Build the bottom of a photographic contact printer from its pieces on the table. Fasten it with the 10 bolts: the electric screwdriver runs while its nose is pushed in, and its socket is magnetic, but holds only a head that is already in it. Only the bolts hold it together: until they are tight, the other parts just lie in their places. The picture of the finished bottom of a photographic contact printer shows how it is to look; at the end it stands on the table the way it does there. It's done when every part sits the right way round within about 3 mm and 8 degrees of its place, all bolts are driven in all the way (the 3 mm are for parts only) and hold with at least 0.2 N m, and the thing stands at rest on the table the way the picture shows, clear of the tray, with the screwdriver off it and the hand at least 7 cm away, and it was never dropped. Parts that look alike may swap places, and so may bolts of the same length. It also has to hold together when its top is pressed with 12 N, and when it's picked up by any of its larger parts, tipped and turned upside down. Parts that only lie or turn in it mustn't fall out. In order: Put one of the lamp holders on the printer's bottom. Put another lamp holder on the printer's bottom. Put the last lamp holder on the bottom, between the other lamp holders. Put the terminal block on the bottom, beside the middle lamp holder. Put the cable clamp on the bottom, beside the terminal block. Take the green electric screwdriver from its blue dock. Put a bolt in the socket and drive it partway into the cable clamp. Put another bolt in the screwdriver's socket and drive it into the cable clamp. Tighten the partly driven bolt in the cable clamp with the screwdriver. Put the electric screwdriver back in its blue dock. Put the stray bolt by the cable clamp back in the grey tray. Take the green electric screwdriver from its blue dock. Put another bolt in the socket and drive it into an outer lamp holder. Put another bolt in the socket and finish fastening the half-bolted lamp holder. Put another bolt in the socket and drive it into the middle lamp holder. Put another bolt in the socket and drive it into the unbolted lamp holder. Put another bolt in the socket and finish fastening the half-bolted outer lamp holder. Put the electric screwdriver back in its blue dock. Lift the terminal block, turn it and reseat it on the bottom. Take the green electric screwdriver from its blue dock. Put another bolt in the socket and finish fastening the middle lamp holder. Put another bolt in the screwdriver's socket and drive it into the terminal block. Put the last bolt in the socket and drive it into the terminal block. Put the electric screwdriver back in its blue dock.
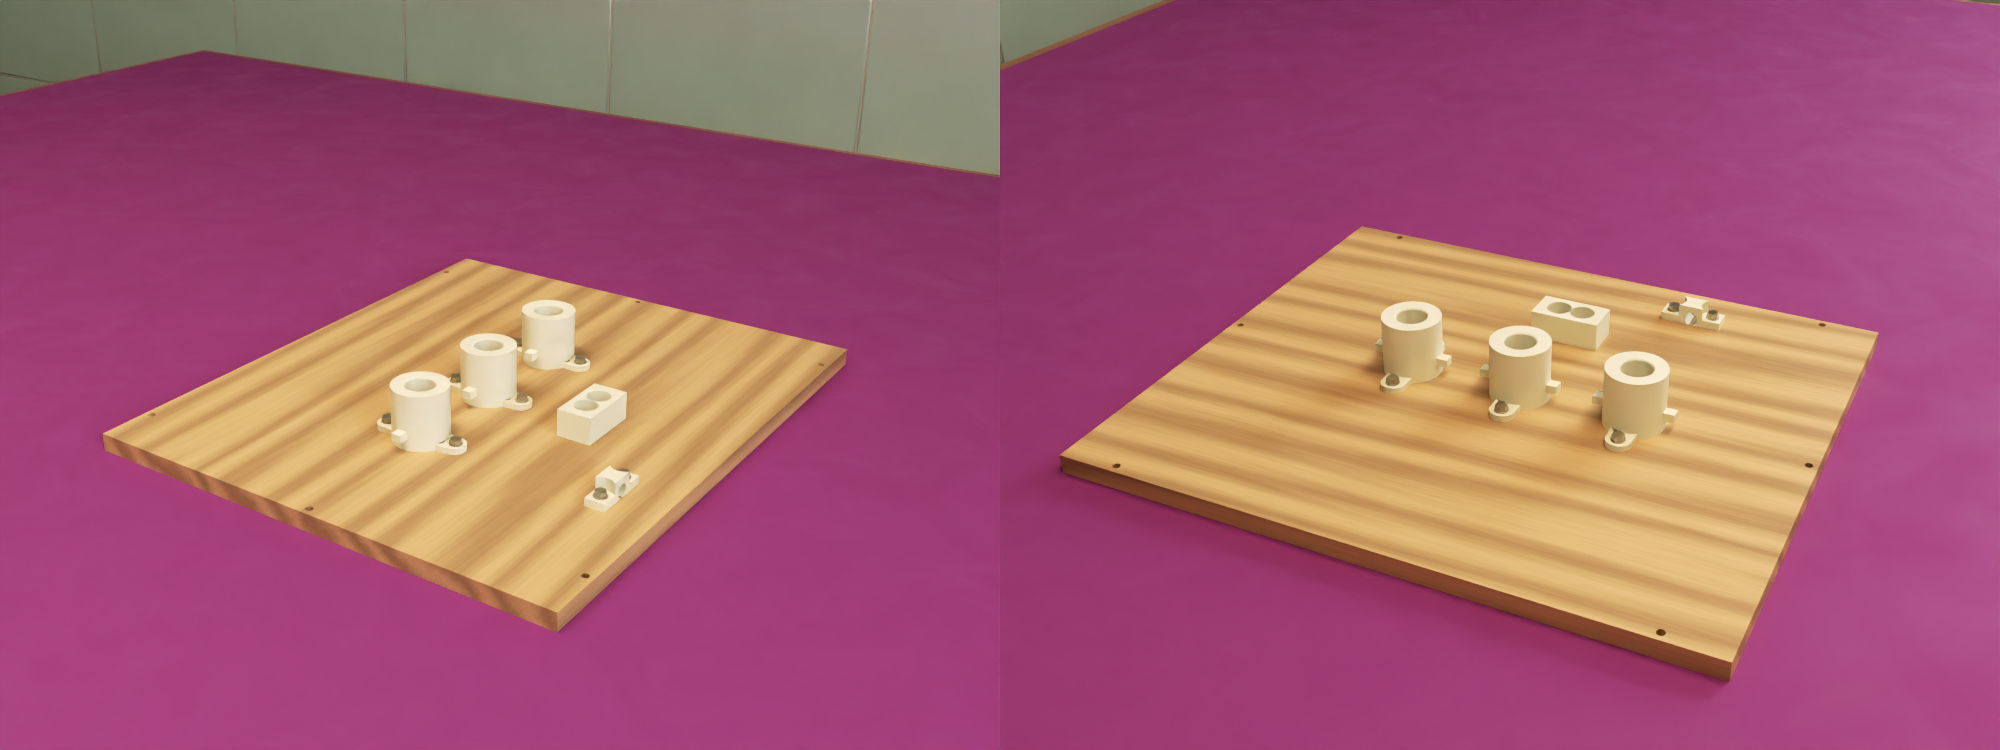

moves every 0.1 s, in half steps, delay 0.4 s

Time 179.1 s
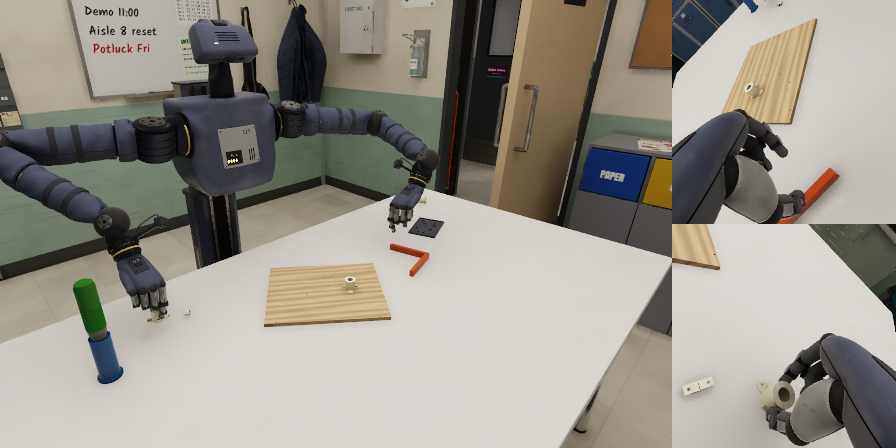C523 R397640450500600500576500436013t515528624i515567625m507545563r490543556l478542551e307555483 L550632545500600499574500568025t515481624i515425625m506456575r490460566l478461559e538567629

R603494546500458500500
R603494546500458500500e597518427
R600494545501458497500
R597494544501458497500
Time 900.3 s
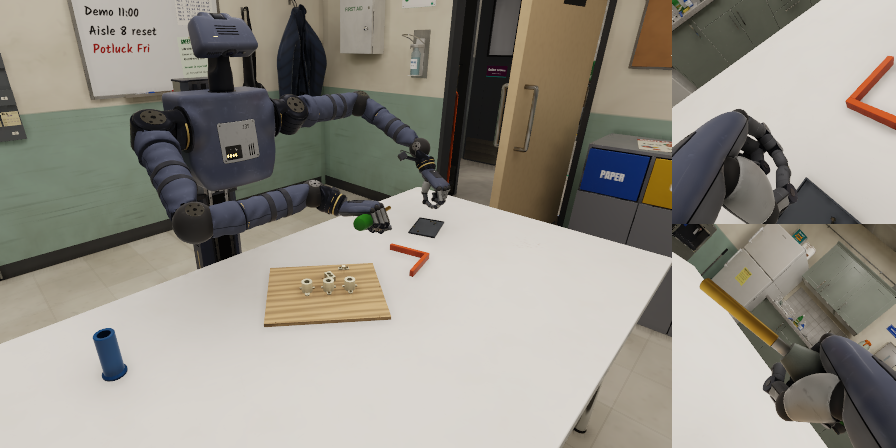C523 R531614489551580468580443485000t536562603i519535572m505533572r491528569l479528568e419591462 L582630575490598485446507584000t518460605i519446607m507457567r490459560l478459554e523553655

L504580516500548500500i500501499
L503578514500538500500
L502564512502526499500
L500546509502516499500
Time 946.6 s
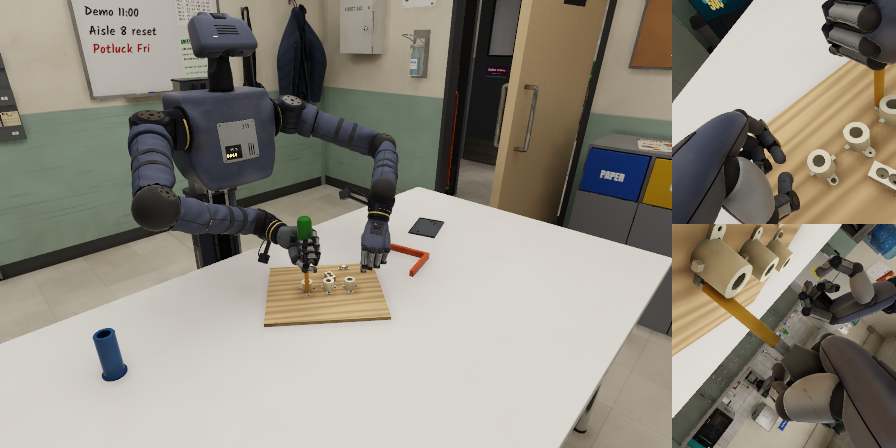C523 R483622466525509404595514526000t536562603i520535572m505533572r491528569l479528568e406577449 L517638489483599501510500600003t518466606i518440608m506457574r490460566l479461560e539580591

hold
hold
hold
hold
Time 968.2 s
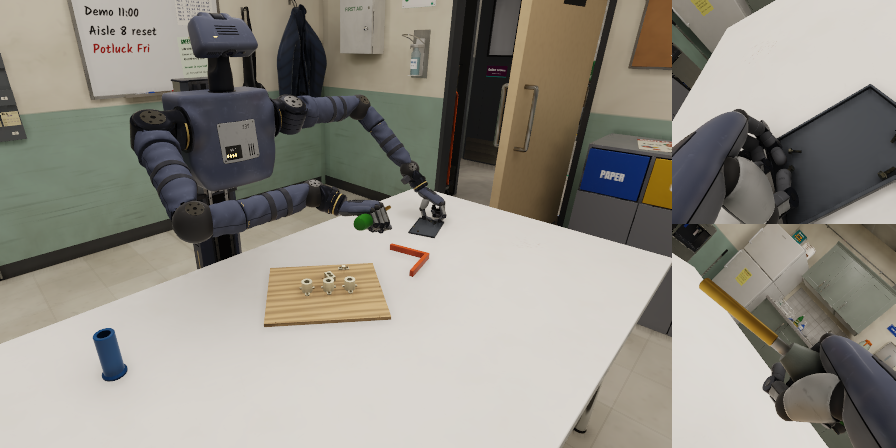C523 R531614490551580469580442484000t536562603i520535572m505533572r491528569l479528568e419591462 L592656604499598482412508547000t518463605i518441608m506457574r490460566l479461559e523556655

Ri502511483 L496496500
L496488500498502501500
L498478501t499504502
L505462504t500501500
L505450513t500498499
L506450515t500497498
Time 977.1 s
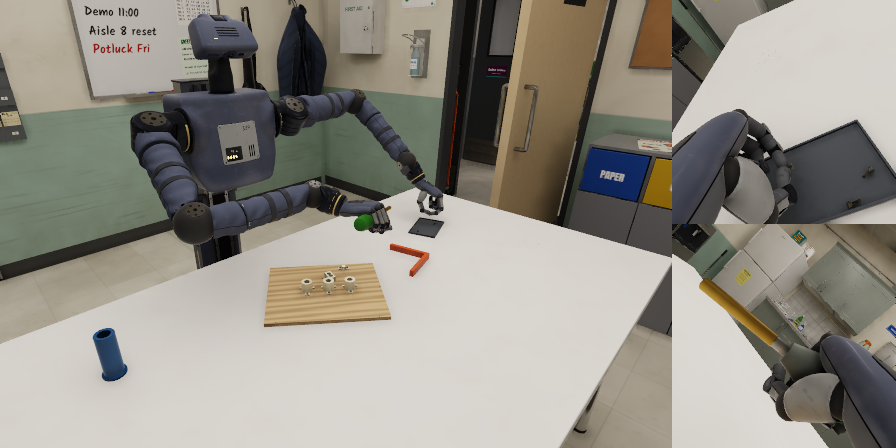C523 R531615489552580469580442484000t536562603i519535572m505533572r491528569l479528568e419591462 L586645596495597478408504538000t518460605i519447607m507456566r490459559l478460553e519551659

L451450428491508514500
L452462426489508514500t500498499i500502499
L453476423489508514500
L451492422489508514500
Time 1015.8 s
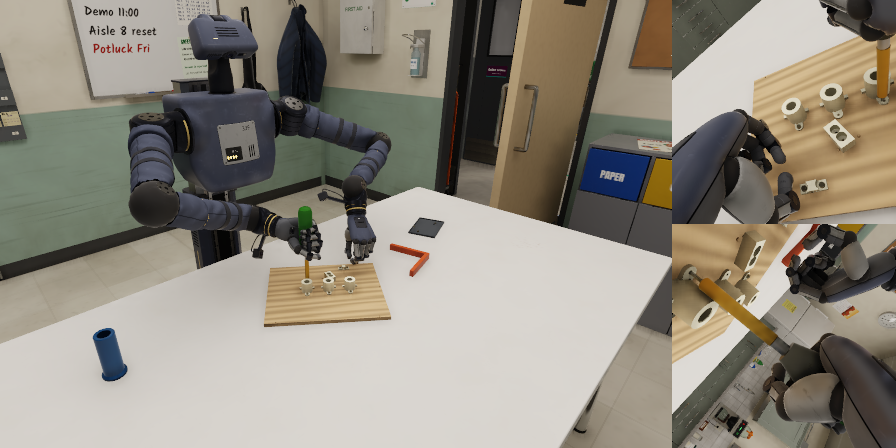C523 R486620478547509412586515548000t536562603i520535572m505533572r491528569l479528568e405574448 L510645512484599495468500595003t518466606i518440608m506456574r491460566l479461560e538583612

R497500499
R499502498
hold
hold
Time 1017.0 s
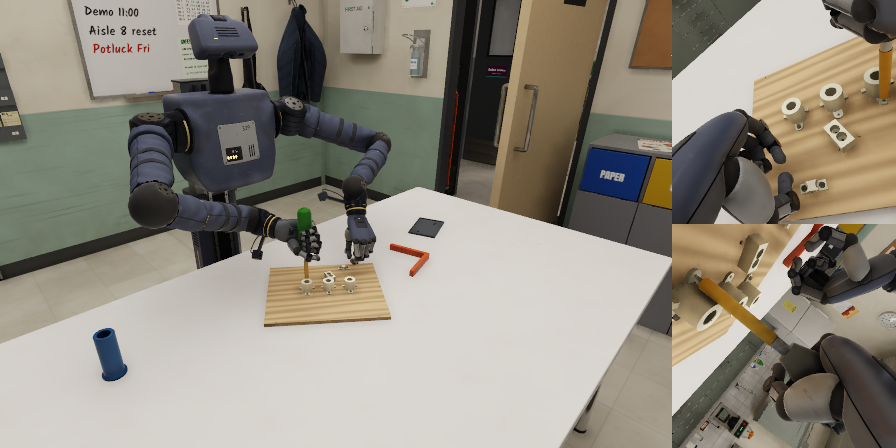C523 R486620478547509412586514548000t536562603i520535572m505533572r491528569l479528568e405575448 L510645512484599495468500595003t518466606i518440608m506456574r491460566l479461560e538583612

hold
hold
hold
hold
hold
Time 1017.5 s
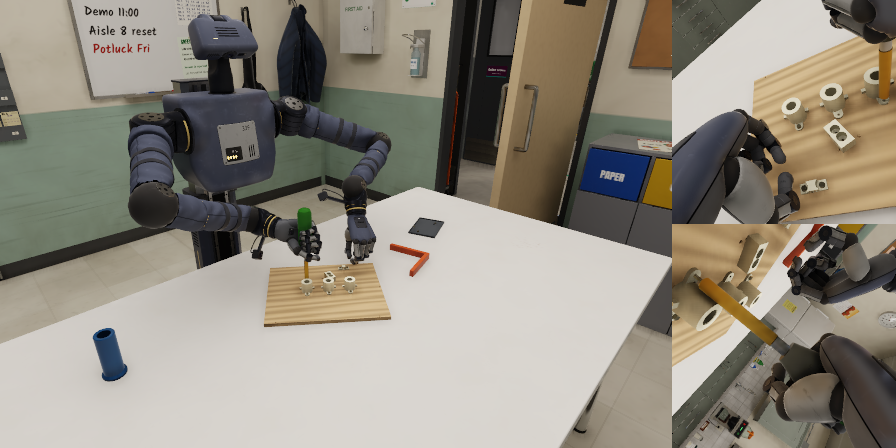C523 R486620478547509412586514548000t536562603i520535572m505533572r491528569l479528568e405575448 L510645512484599495468500595003t518466606i518440608m506456574r491460566l479461560e538583612

hold
R500500500500500500500
hold
R498500501
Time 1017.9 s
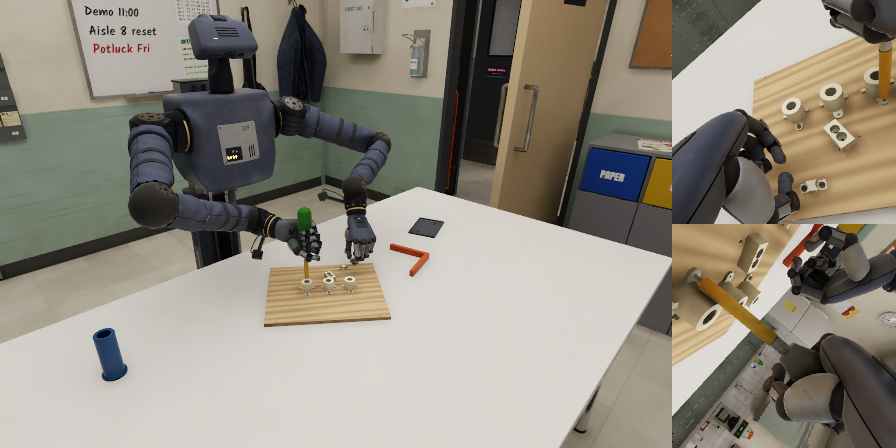C523 R486620478547509412586514548000t536562603i520535572m505533572r491528569l479528568e405575448 L510645512484599495468500595003t518466606i518440608m506456574r491460566l479461560e538583612

R498500501
hold
R500500500
R500500500
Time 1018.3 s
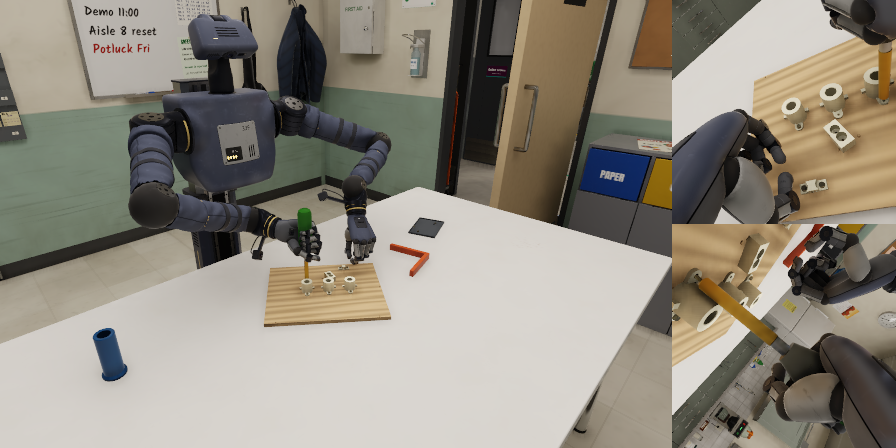C523 R486621478547509412586514548000t536562603i520535572m505533572r491528569l479528568e405575448 L510645512484599495468500595003t518466606i518440608m506456574r491460566l479461560e538583612

R500500500
R500500500m500510485
R500500500
hold
R500500500
hold
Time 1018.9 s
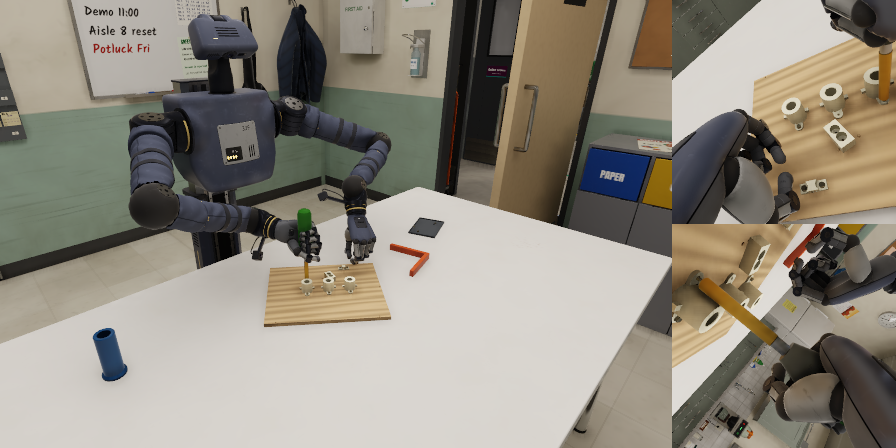C523 R486621478547509412587514548000t536562603i520535572m505533572r491528569l479528568e405576448 L510645512484599495468500595003t518466606i518440608m506456574r491460566l479461560e538583612

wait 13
R500502500
R499506498
R499510498
hold
hold
Ri503511482
hold
hold
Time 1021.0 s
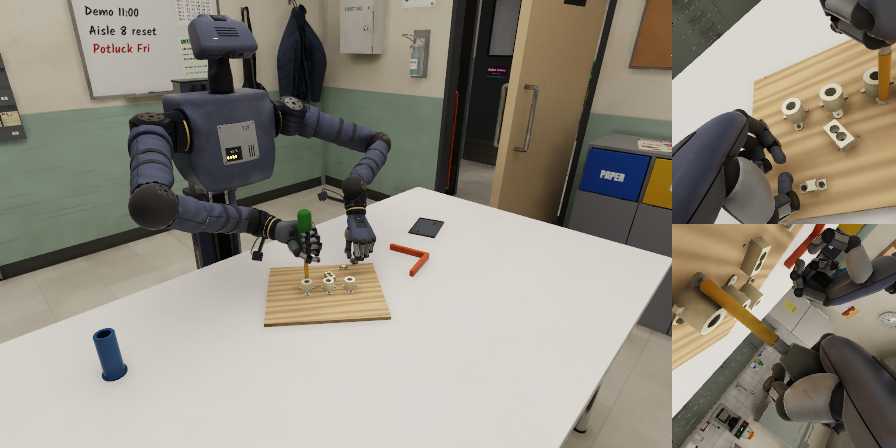C523 R486622478547509412586514548000t536562603i519535572m505533572r491528569l479528568e405576448 L510645512484599494468500595003t518466606i518440608m506456574r491460566l479461560e538583612

Rr499514482
hold
Ri502511483
R500506500
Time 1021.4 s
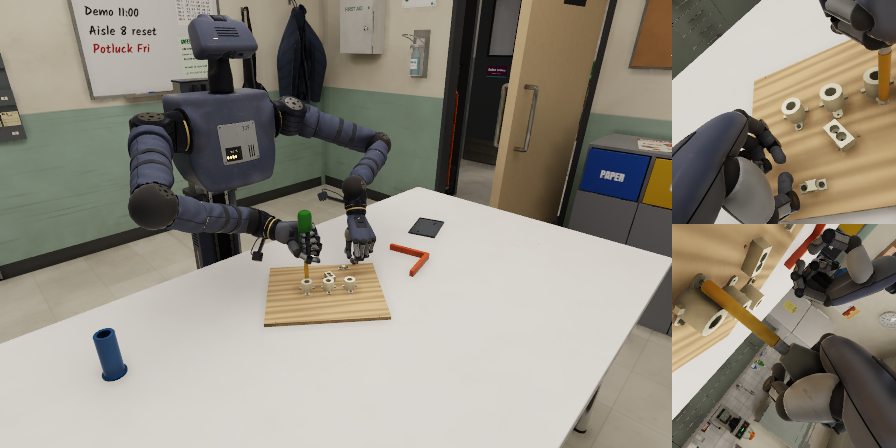C523 R486622478547510412586514548000t536562603i520534572m505533572r491528569l479528568e405576448 L510645512484599495468500595003t518466606i518440608m506456574r491460566l479461560e538583612

hold
hold
hold
hold
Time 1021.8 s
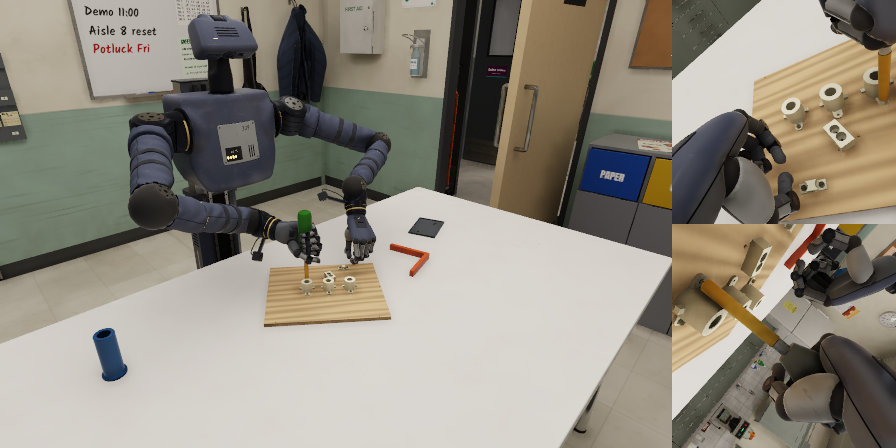C523 R486622478547510412586514548000t536562603i520534572m505533572r492528569l479528568e405576448 L510645512484599495468500595003t518466606i518440608m506456574r491460566l479461560e538583612

R500506500r498514482
hold
hold
Ri502511483
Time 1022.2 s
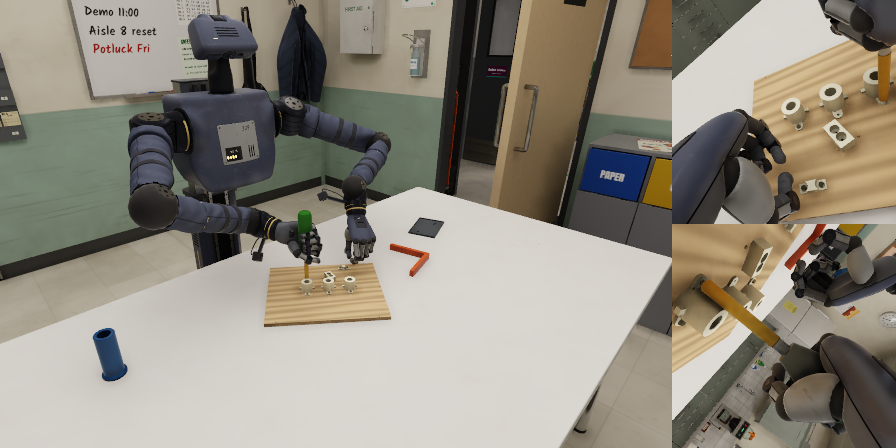C523 R486622478547510412586514548000t536562603i520534572m505533572r492528569l479528568e405576448 L510645512484599495468500595003t518466606i518440608m506456574r491460566l479461560e538583612

R499506498
hold
hold
hold
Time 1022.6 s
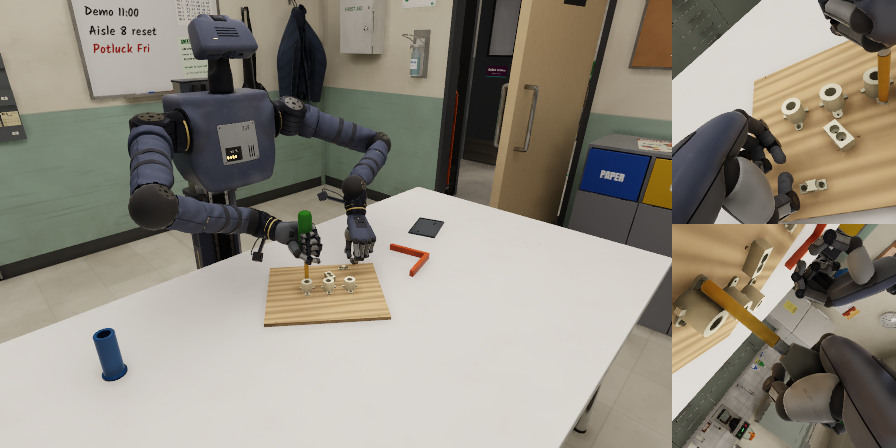C523 R486622478547510412586514548000t536562603i520534572m505533572r491528569l479528568e405576448 L510645512484599495468500595003t518466606i518440608m506456574r491460566l479461560e538583612

R498506501
hold
hold
hold
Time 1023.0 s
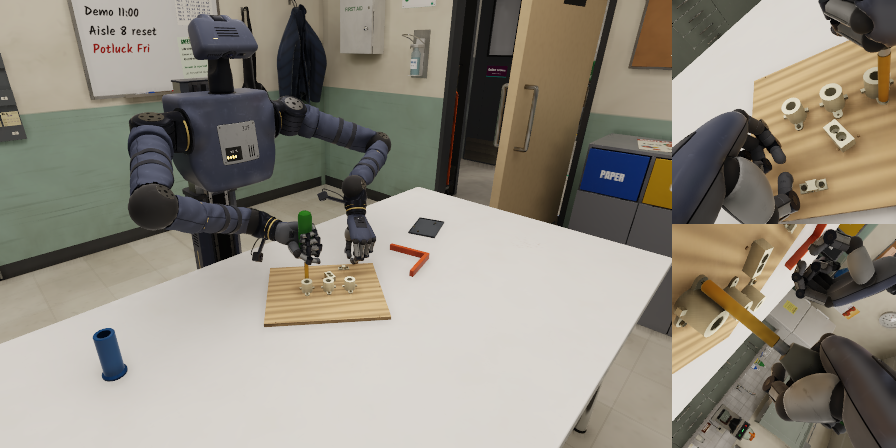C523 R486622478547510413586514548000t536562603i520534572m505533572r491528569l479528568e405576448 L510645512484599495468500595003t518466606i518440608m506456574r491460566l479461560e538583612

hold
hold
R500506500i501511483
hold
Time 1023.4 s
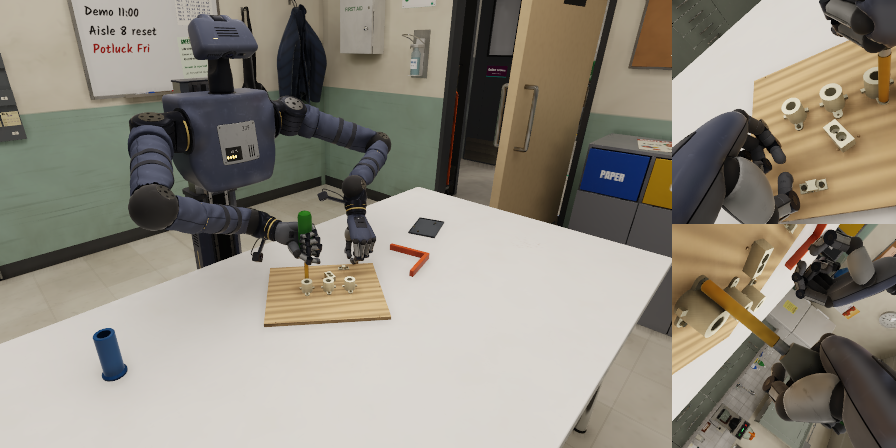C523 R486623478547510412586514548000t536562603i520534572m505533572r491528569l479528568e405576448 L510645512484599495468500595003t518466606i518440608m506456574r491460566l479461560e538583612

R498506501
R497506499i502511483
hold
hold
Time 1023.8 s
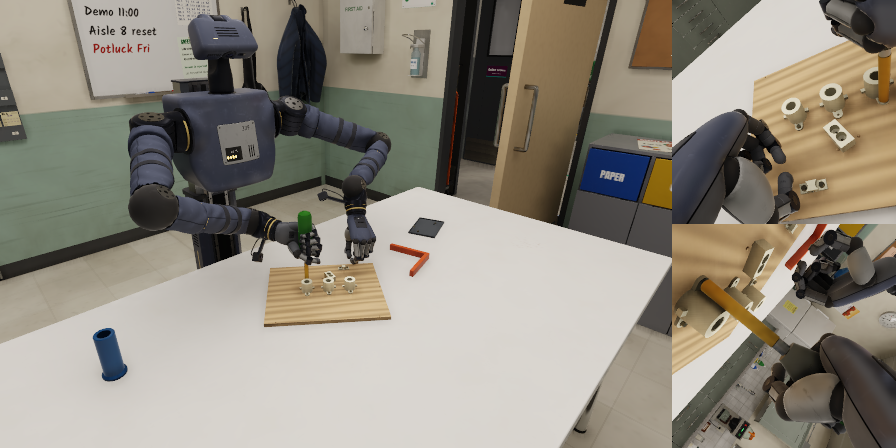C523 R486623478547510412586514548000t536562603i519534572m505533572r491528569l479528568e405576448 L510645512484599495468500595003t518466606i518440608m506456574r491460566l479461560e538583612

R500508500
hold
hold
hold
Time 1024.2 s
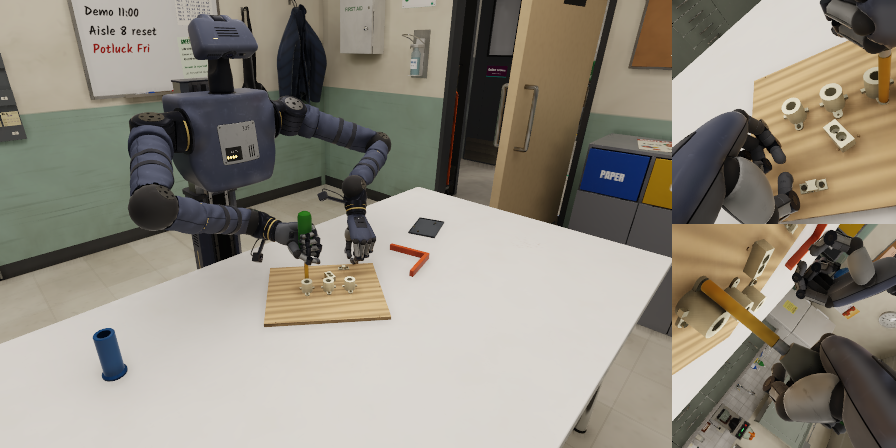C523 R486623478547510412586514548000t536562603i519535572m505533572r491528569l479528568e405576448 L510645512484599495468500595003t518466606i518440608m506456574r491460566l479461560e538583612

hold
Rr499514482
hold
R499506498m500510484
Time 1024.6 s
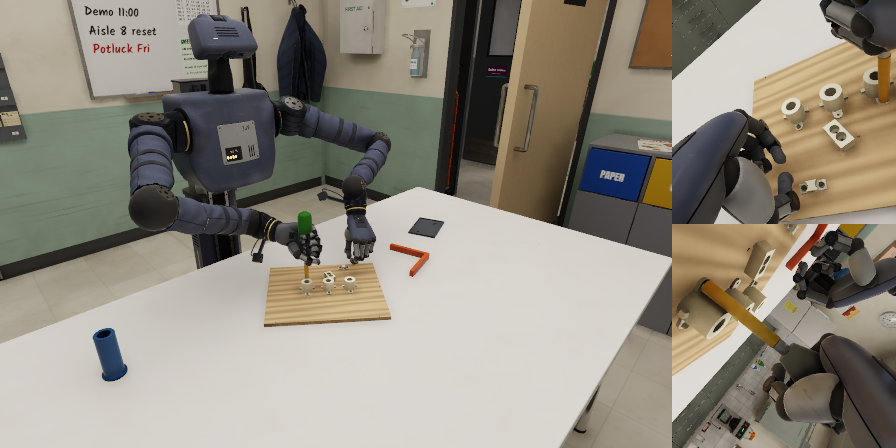C523 R486623478547510412586514548000t536562603i519534572m505533572r491528569l479528568e405577448 L510645512484599495468500595003t518466606i518440608m506456574r491460566l479461560e538583612

hold
hold
Ri502511483
L502500499
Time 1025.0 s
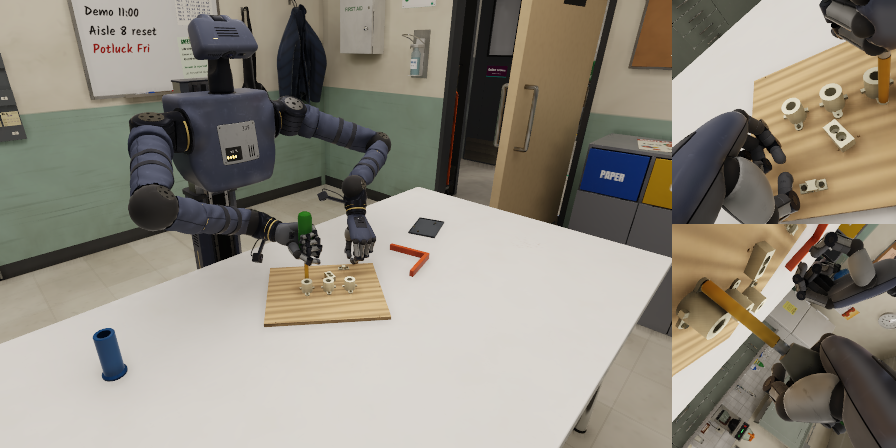C523 R486623478548509413586514549000t536562603i519535572m505533573r491528569l479528568e405576448 L510645512484599495468500595003t518466606i518440608m506456574r491460566l479461560e538583612

hold
hold
hold
hold
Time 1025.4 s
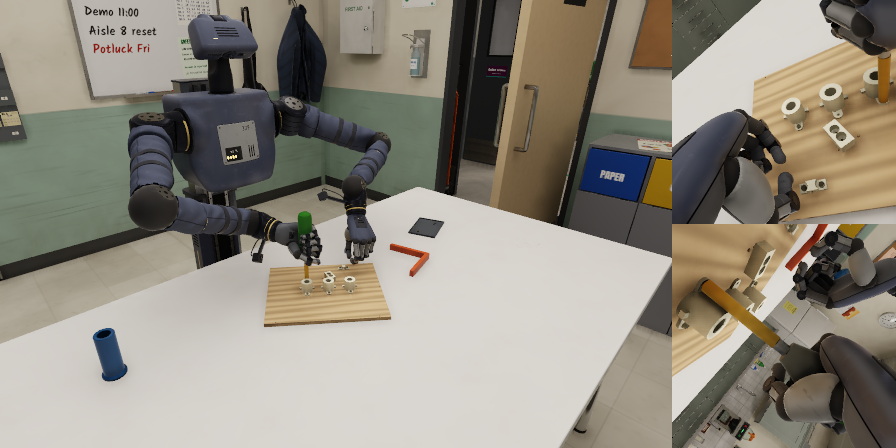C523 R486623478548510413586514549000t536562603i519534572m505533572r492528569l479528568e405577448 L510645512484599495468500595003t518466606i518440608m506456574r491460566l479461560e538583612

hold
hold
Rr498514482
hold
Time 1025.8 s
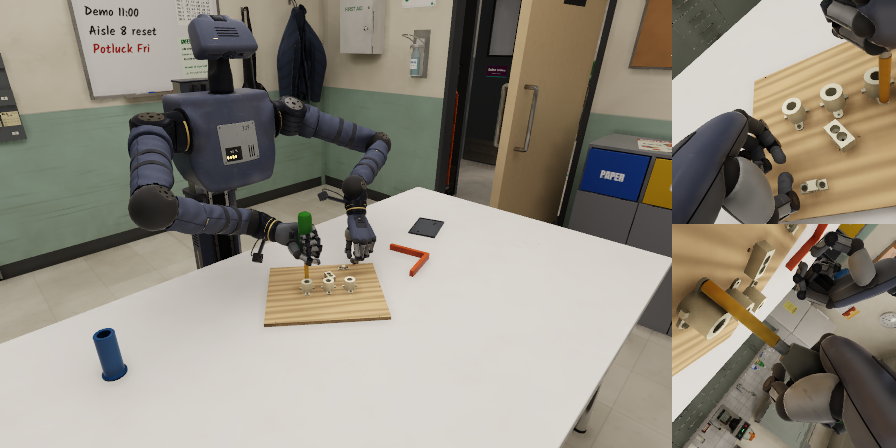C523 R486623478548510413586514548000t536562603i519534572m505533572r492528569l479528568e405577448 L510645512484599494468500595003t518466606i518440608m506456574r491460566l479461560e538583612

hold
hold
R498502501e505498502
R498500501497498499500
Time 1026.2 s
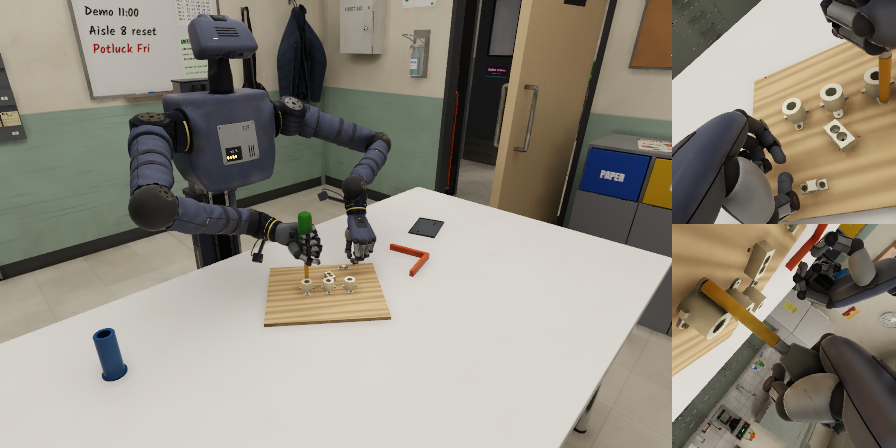C523 R486623478547510413586514548000t536562603i519534572m505533572r491528569l479528568e405577448 L510645512484599494468500595003t518466606i518440608m506456574r491460566l479461560e538583612

R502502504497490499500
R504502503498486501500
R502500504500490500500
R501498502l499513477
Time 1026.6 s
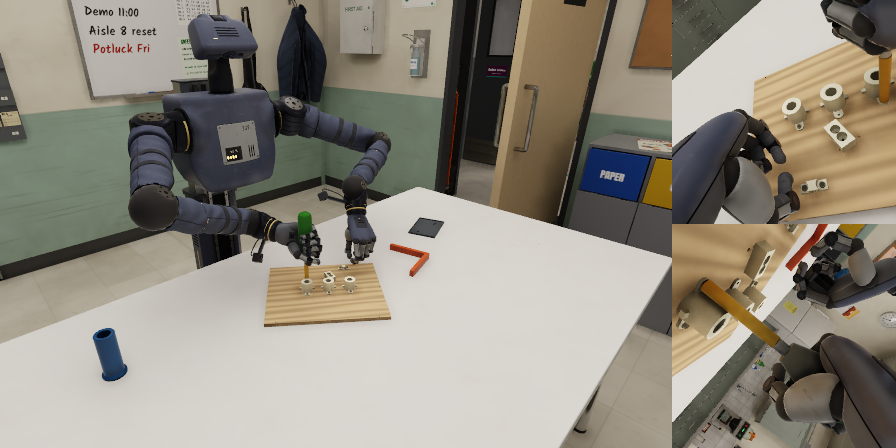C523 R486623478547510412586514548000t536562603i519535572m505533572r491528569l479528568e405576448 L510645512484599495468500595003t518466606i518440608m506456574r491460566l479461560e538583612

R498498501
R498496501
R500494500
R500492500
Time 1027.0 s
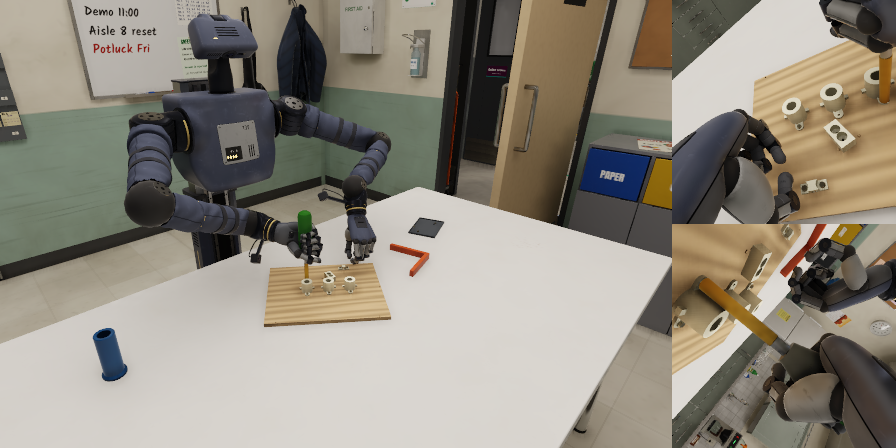C523 R487622479553509416583514554000t536562603i519535572m505533572r491528569l479528568e404574447 L510645512484599495468500595003t518466606i518440608m506456574r491460566l479461560e538583612

R500490500500500500500
R500490500
R498492501
hold
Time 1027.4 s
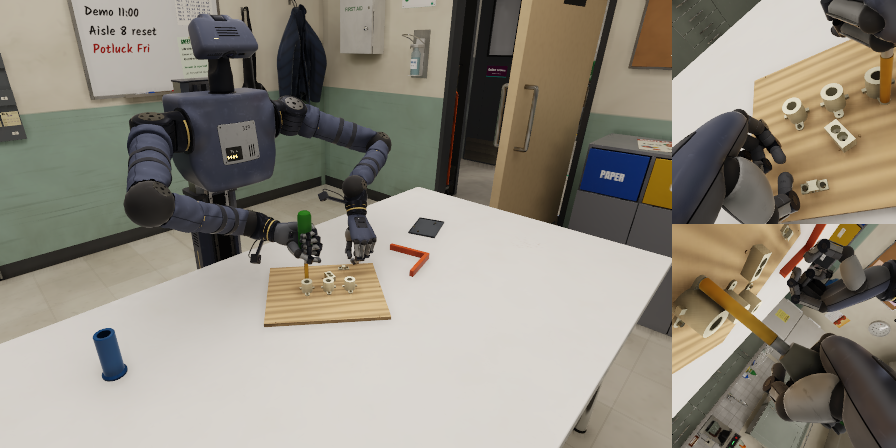C523 R487622479554509416583514554000t536562603i519535572m506533572r491528569l479528567e403574447 L510645512484599495468500595003t518466606i518440608m506456574r491460566l479461560e538583612

R500496500l499513478
hold
hold
hold
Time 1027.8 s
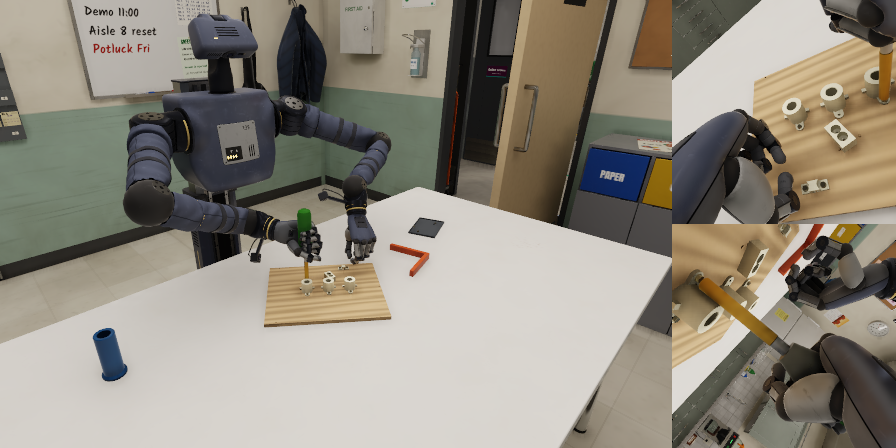C523 R487621479554508416583514554000t536562603i519534572m506533572r491528569l479528567e403573447 L510645512484599495468500595003t518466606i518440608m506456574r491460566l479461560e538583612

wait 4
Rr499514481
hold
hold
hold
Ri503511483
hold
hold
hold
Rr498514482
Ri502511483
hold
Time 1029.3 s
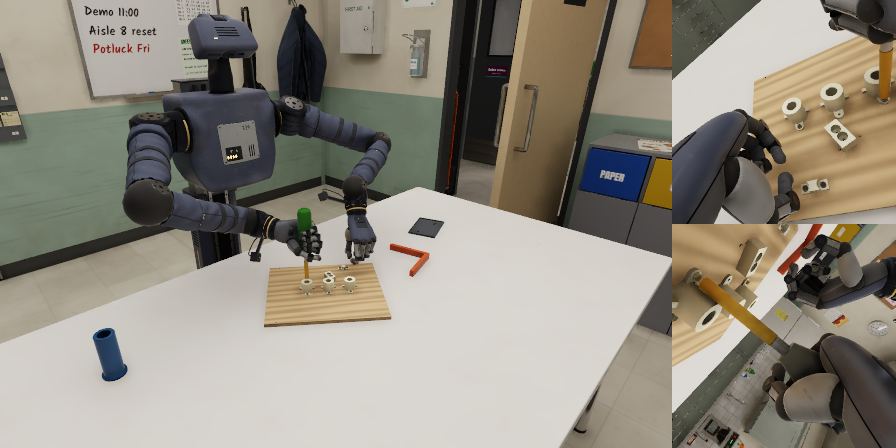C523 R487620478554508416583514554000t536562603i519535572m505533572r491528569l479528568e403573447 L510645512484599495468500595003t518466606i518440608m506456574r491460566l479461560e538583612

hold
hold
hold
hold
hold
hold
hold
Ri501511484m499510483
Rl498513478
hold
hold
hold
Rm500510484l499513478
hold
Ri502511483
hold
hold
hold
hold
hold
hold
hold
hold
hold
hold
hold
Rm500510484
hold
hold
hold
hold
hold
hold
hold
hold
Ri502511483
hold
Rl499513478
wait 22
Rm500510485
R498494501 L498494501
R498486501 L501482502
R497472499e500476496 L501464502
R495454498 L501446502
R490446489501504502500 L498440501
R482444473501512502500 L500452500
R473452453500520500500e471466488 L500470500
R465464428502528499500 L500486500
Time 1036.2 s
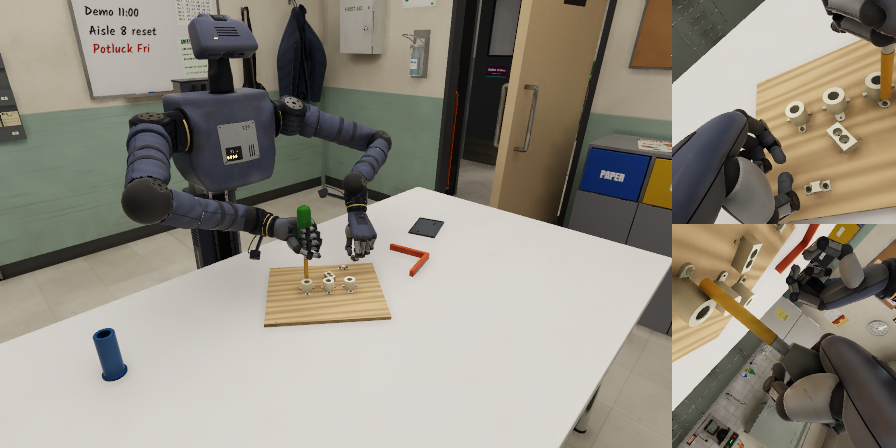C523 R486618478554508416583514554000t536562603i519535572m506533572r491528569l479528568e403571446 L510641512484599494468500595003t518466606i518440608m506456574r491460566l479461560e539581613

R459476408502534499500
R452486399503540501500e450486490
R441490400501544502500
R430490408500544500500e452492494 L500500500
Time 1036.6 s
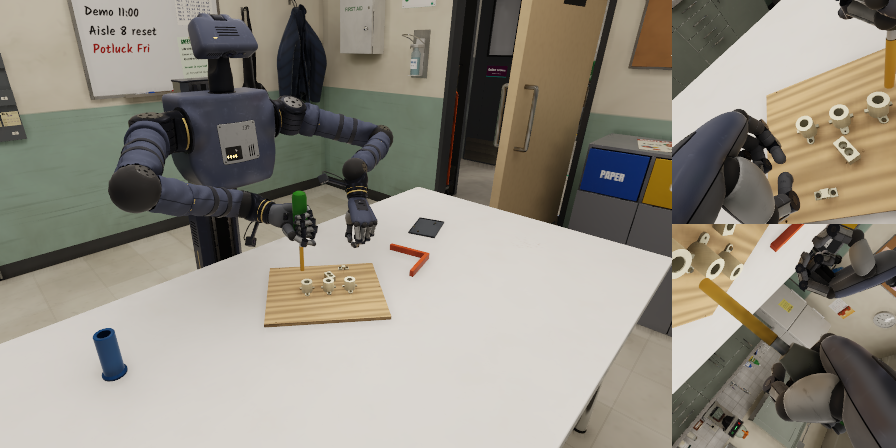C523 R483607473547508412587515548000t536562603i519535572m506533572r491528569l479528568e398564444 L510632512484599494468500595003t518466606i518440608m506456574r491460566l479461560e540577613

R417490419500546500500 Le502500499
R405490430501548502500
R396490439502548499500
R393494445502546499500
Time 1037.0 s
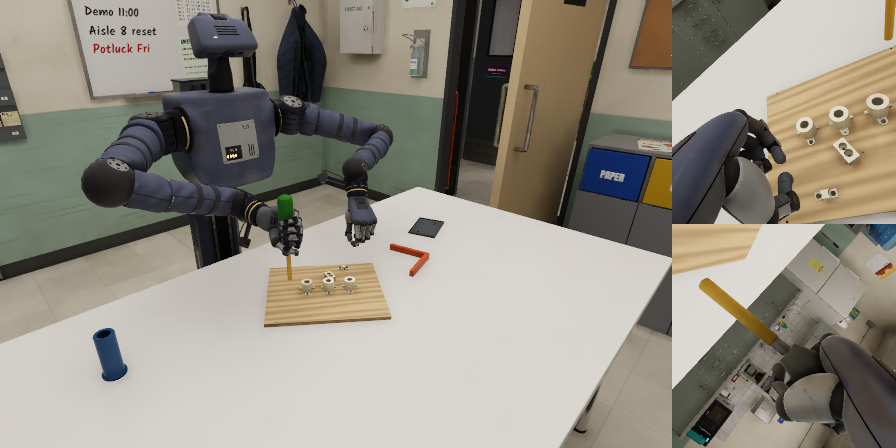C523 R471603452521509403596514522000t536562603i519535572m506533572r491528569l479528568e387561442 L510631512484599495468500595003t518466606i518440608m506456574r491460566l479461560e540577613

R393490450500546500500e444498504
R389490461501546502500
R385490474500544500500
R382492485502540499500
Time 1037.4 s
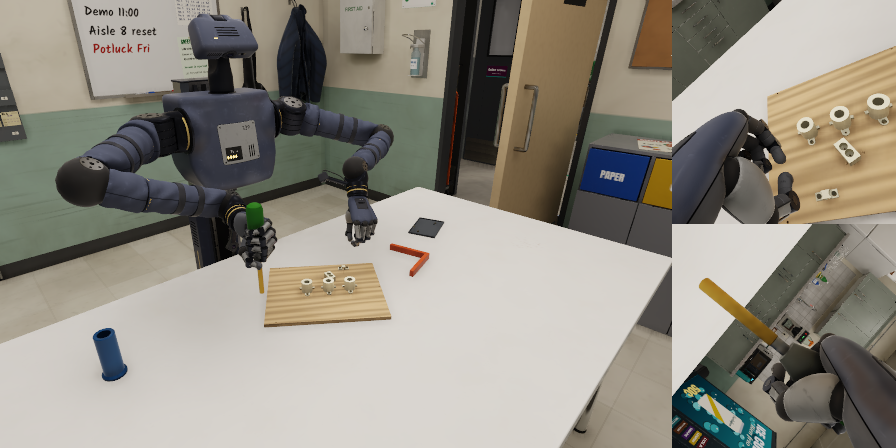C523 R451602436488508401598514489000t536562603i519535572m506533572r491528569l479528568e376560441 L510631512484599495468500595003t518466606i518440608m506456574r491460566l479461560e540577613

R398494494502534499500
R431498502502524499500e445536520
R460498505500514500500i503511483e447568528
R468498503501510502500e449572531
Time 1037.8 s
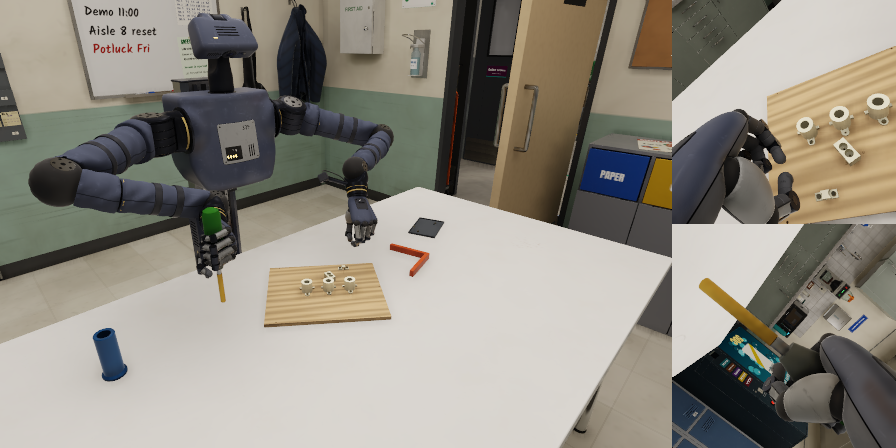C523 R426600427457508410590514458000t536562603i519535572m506533572r491528569l479528568e362561443 L510631512484599495468500595003t518466606i518440608m506456574r491460566l479461560e540577613

R467496501500510500500m500510484e454560533
R465494502500510500500i502511483e460550532
R466492504500510500500e465542532
R464494505500512500500e467540533
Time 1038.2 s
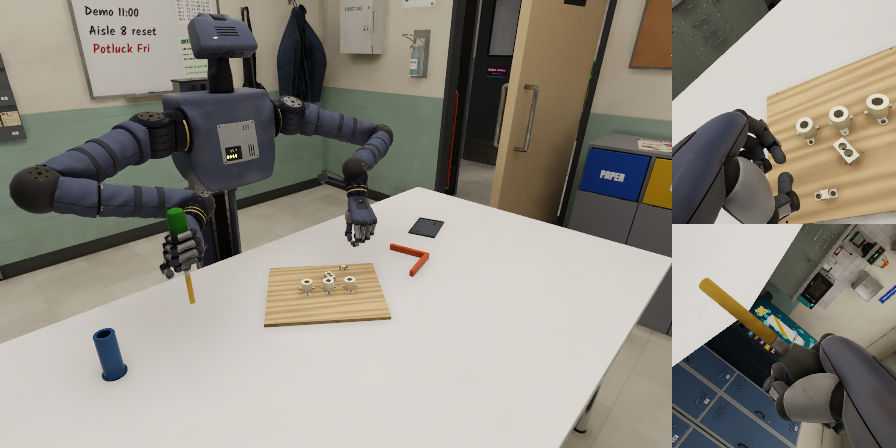C523 R409599427442509419581514443000t536562603i520535572m506533572r491528569l479528568e349568448 L510631512484599495468500595003t518466606i518440608m506456574r491460566l479461560e540577613

R454494503499514498500e462538540
R444498504499516498500e456536545
R441496504500516500500e457530543
R452494503500514500500e468518534
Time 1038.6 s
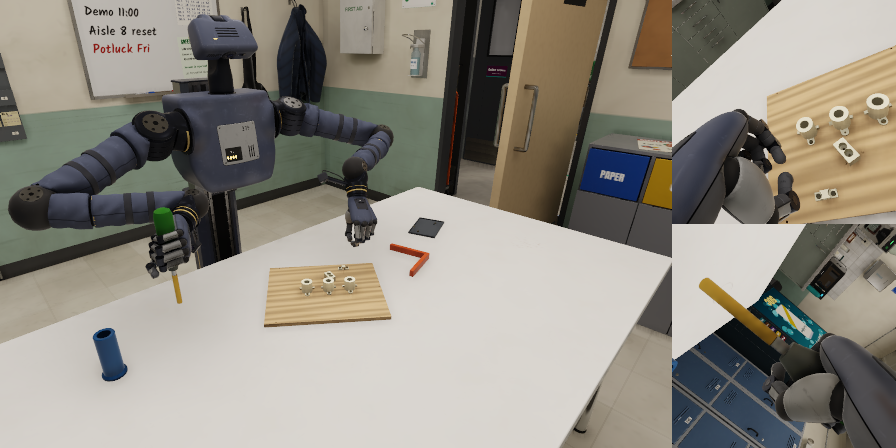C523 R402599428436509424576515437000t536562603i520535572m506533572r491528569l479528568e341579454 L510631512484599495468500595003t518466606i518440608m506456574r491460566l479461560e540577613

R468494503500510500500e481510524
R486496503499506498500m499510484
R496498502
hold
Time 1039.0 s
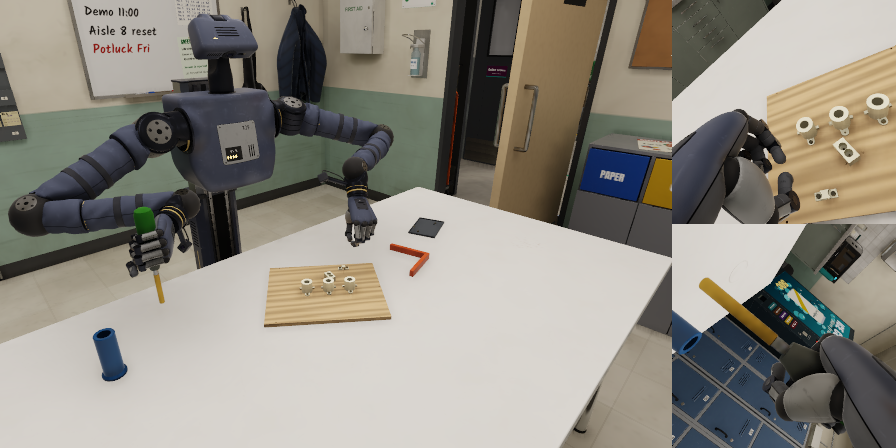C523 R390598429428508431569515429000t536562603i520535572m506533572r491528569l479528568e332586463 L510631512484599495468500595003t518466606i518440608m506456574r491460566l479461560e540577613

R500498500502500499500
hold
hold
Ri501511483l498513479
